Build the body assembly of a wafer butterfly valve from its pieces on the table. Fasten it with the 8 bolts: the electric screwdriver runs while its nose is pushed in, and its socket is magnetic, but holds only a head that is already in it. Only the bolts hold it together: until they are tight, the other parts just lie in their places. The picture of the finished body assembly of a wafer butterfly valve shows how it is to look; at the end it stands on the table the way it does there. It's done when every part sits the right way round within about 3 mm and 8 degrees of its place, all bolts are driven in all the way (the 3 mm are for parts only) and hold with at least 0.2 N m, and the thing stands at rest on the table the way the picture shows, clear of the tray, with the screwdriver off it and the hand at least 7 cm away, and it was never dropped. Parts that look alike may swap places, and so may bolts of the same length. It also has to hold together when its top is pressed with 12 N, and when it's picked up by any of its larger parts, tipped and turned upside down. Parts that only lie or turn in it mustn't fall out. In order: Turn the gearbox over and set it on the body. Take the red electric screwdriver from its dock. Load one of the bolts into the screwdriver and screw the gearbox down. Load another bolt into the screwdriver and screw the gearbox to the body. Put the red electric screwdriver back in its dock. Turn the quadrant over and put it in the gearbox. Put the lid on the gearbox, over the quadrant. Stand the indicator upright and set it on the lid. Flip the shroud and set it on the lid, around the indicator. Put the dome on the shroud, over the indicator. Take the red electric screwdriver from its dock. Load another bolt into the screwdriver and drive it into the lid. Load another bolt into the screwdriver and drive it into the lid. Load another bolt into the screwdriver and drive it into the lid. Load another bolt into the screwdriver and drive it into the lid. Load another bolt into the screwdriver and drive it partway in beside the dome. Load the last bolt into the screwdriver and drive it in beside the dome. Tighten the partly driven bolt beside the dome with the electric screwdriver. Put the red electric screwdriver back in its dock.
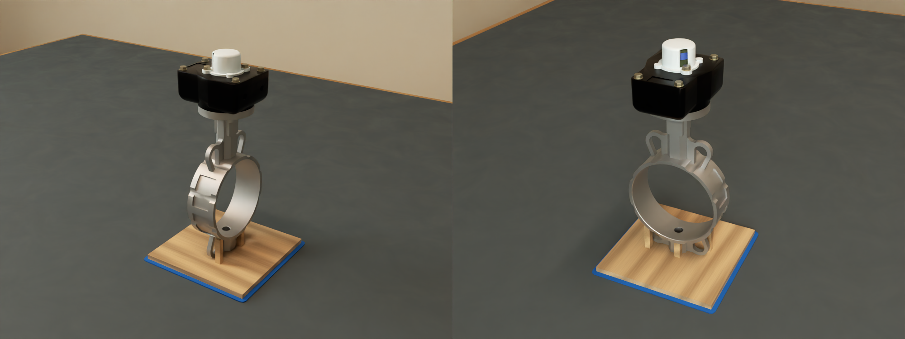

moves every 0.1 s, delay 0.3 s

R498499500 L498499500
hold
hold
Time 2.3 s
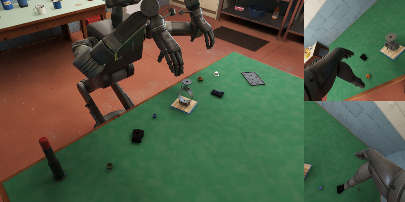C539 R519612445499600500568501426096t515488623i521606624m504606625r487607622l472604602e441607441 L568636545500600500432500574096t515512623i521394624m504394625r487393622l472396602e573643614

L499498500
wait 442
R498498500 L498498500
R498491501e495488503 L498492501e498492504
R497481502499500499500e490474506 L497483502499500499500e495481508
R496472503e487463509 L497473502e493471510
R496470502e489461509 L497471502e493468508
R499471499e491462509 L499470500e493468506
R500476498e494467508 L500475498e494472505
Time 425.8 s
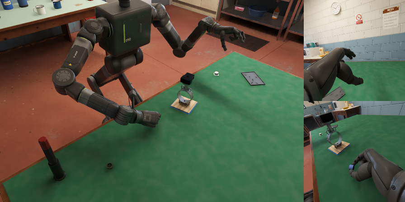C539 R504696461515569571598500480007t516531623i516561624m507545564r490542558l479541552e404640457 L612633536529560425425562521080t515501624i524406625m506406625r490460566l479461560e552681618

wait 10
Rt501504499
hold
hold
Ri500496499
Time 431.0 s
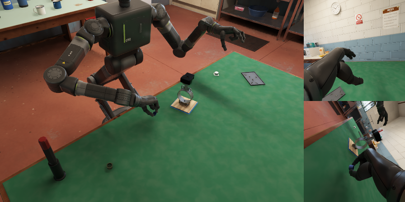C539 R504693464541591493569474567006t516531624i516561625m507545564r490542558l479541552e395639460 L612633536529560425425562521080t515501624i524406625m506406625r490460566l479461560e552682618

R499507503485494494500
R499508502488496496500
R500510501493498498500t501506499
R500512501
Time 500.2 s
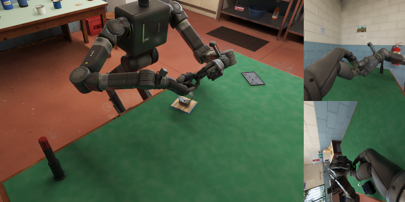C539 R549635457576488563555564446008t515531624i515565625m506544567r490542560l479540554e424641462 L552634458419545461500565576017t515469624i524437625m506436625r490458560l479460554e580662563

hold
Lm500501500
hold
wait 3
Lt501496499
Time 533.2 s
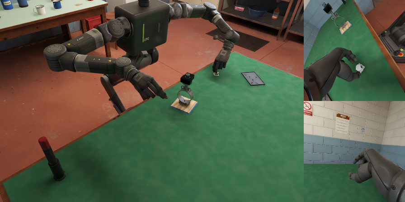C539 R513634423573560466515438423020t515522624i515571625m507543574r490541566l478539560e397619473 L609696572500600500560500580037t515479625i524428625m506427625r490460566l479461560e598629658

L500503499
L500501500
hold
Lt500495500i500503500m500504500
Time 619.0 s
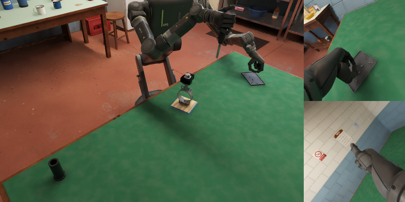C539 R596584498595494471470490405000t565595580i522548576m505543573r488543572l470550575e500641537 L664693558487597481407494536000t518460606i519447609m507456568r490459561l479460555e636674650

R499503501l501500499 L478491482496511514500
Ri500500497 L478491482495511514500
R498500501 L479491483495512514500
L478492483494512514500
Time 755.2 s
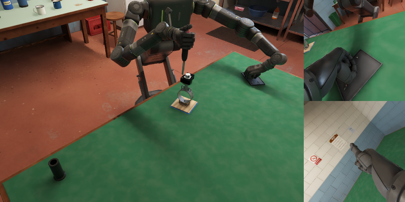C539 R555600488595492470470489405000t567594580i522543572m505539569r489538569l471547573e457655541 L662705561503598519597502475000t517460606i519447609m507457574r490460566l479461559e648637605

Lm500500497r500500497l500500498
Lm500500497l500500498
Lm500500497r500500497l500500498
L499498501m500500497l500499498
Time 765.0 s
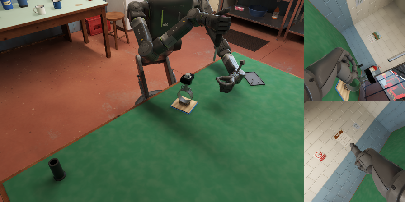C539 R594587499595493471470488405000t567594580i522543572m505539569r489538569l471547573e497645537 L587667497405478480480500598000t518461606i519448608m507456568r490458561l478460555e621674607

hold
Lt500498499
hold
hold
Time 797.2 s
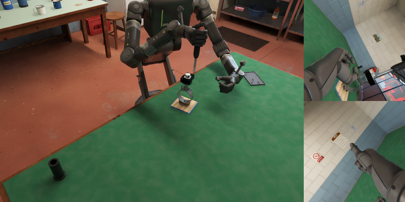C539 R570601496595492471470487405000t566595580i522542572m505539569r489538569l471547573e471656540 L587668497405476478478498598004t518467606i518439608m506456574r490460566l479461559e620675608

R500502501
hold
hold
R499499501
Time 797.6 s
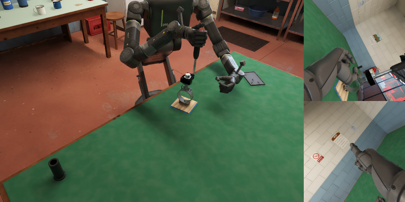C539 R570602496595492471470487405000t566595580i522542572m505539569r489538569l471547573e470656540 L587668497405476478478498598004t518467606i518439608m506456574r490460566l479461559e620675608

hold
hold
R500499501
R500499502
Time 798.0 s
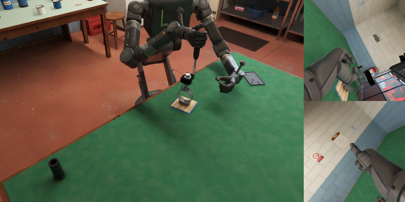C539 R570602496595492471470488405000t566595580i522542572m505539569r489538569l471547573e470657540 L587667497405476478478498598004t518467606i518439608m506456574r490460566l479461559e620675608

R499499503
hold
R498499501
hold
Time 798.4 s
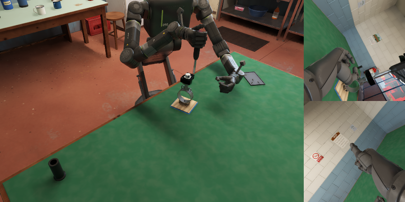C539 R570603496595492471470488405000t566595580i522542572m505539569r489538569l471547573e470657541 L587668497405476478478498598004t518467606i518439608m506456574r490460566l479461559e620675608

R499499500
R500499501
hold
R500500501
hold
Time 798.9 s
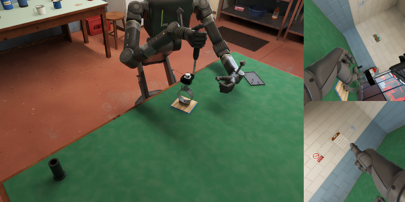C539 R570603496595491471470487405000t566595580i522542572m505539569r489538569l471547573e470657541 L587668497405476478478498598004t518467606i518439608m506456574r490460566l479461559e620675608

R500501501
hold
R499501501
hold
R499500501
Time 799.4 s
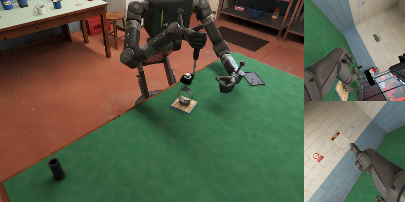C539 R570603496595492471470487405000t566595580i522542572m505539569r489538569l471547573e470658541 L587668497405476478478498598004t518467606i518439608m506456574r490460566l479461559e620675608

hold
hold
R499500501
hold
R499501501
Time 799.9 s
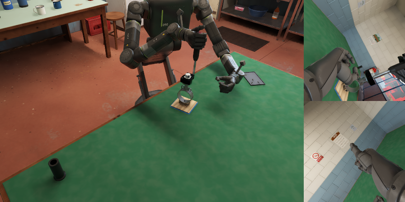C539 R570604496595492471470487405000t566595580i522542572m505539569r489538569l471547573e470658541 L587667497405476478478498598004t518467606i518439608m506456574r490460566l479461559e620675608

R500498501
hold
hold
hold
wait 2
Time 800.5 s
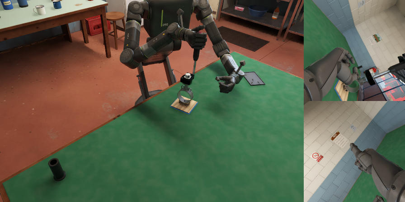C539 R570604496595492471470487405000t566595580i522542572m505539569r489538569l471547573e470658541 L587668497405476478478498598004t518467606i518439608m506456574r490460566l479461559e620675608

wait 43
R499499501 L500498501
R499500501 L503496505501502499500
R499501501 L508494509503505499500
R500502500 L516497516506510497500
R500504500 L522503522509514496500
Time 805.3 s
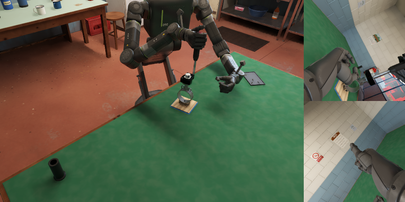C539 R570604496595492471470487405000t566595580i522542572m505539569r489538569l471547573e470658541 L587667497405476478478498598004t518467606i518439608m506456574r490460566l479461559e620675608

L525507525512516494500
R500504500 L524509525515517492500
L524508524518516491500
L524507523520514490500
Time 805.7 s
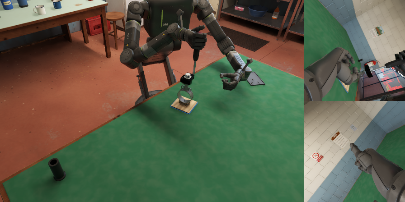C539 R570605496595492471470487405000t566595580i522542572m505539569r489538569l471547573e470659542 L594668504402481491493489599004t518467606i518439608m506456574r490460566l479461559e627671610

L522507522521512488500
L522506522522511486500
L520506522524508485500e520470499
L520505522524506484500
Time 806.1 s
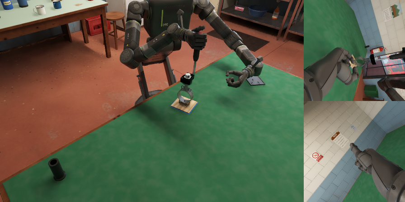C539 R570605496595492471470487405000t566595580i522542572m505539569r489538569l471547573e469659542 L604672515401493508510464593004t518467606i518439608m506456574r490460566l479461559e637661610

L518505521524503483500
R498503500 L517504520523501482500
L517503519523498481500
L517503519522496480500
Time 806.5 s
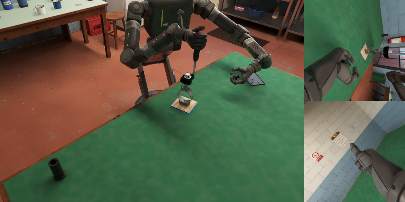C539 R570605496595493471470487405000t566595580i522542572m505539569r489538569l471547573e469659542 L613676524402509518508433574004t518467606i518439608m506456574r490460566l479461559e645649610

L516504519521494480500
L515504519520492479500
L515503519518490478500
L515503519517489478500e509480508
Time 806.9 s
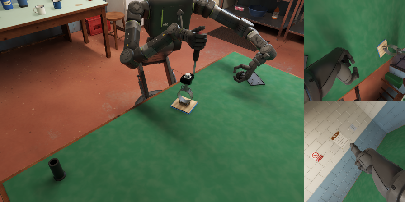C539 R570605496595492471470487405000t566595580i522542572m505539569r489538569l471547573e469659542 L620679532406527520485414548004t518467606i518439608m506456574r490460566l479461559e651640612

L515504520516487477500
L514504520514486477500
R499503500 L514503520512485477500
L514503520510484477500
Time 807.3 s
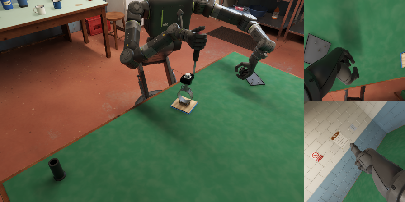C539 R570605496595492471470487405000t566595580i522542572m505539569r489538569l471547573e469659542 L627681540415550517454414521004t518467606i518439608m506456574r490460566l479461559e654633616

L514503519509483476500
L514504520507483476500
L514504520505482476500
L514505520503482476500
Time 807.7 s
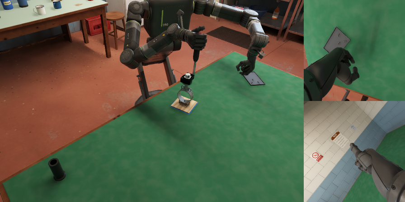C539 R570605496595492471470487405000t566595580i522542572m505539569r489538569l471547573e469659542 L633684546429570511430429498004t518467606i518439608m506456574r490460566l479461559e657628620

R499503500 L514505520501482476500
L514506521500482476500
L514506522499482477500
R498503500 L515507523498483478500
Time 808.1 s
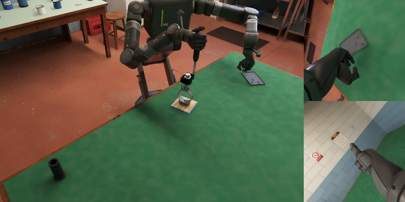C539 R570605496595492471470487405000t566595580i522542572m505539569r489538569l471547573e469659542 L640687554455589502414457473004t518467606i518439608m506456574r490460566l479461559e658626623

L515509522496485479500e501502506
L514510520495486481500
L510511516496489484500
L508513513497491488500
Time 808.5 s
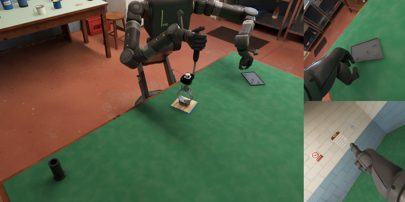C539 R570606496595492471470487405000t566595580i522542572m505539569r489538569l471547573e469659542 L649691564490599492415488449004t518467606i518439608m506456574r490460566l479461559e659627626

L504514508498495493500
R499503500 L502514504499498497500
L500509501
hold
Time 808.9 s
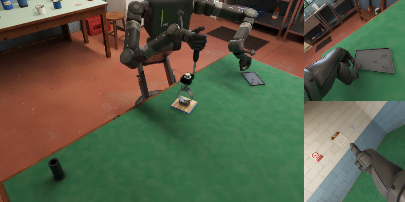C539 R570606496595492471470487405000t566595580i522542572m505539569r489538569l471547573e469659542 L654696570512598487422501438004t518467606i518439608m506456574r490460566l479461559e659629628

hold
hold
R498503500
hold
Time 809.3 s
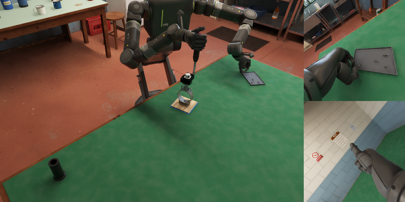C539 R570606496595492471470487405000t566595580i522542572m505539569r489538569l471547573e469659542 L655699570513598487422502437004t518467606i518439608m506456574r490460566l479461559e659631628

hold
R499503500
hold
hold
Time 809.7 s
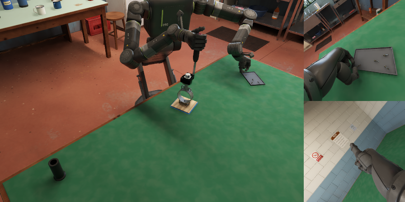C539 R570606496595492471470487405000t566595580i522542572m505539569r489538569l471547573e469660542 L655699570513598487422502437004t518467606i518439608m506456574r490460566l479461559e659631628

Ri500501496r500501496
Rm500502495
hold
hold
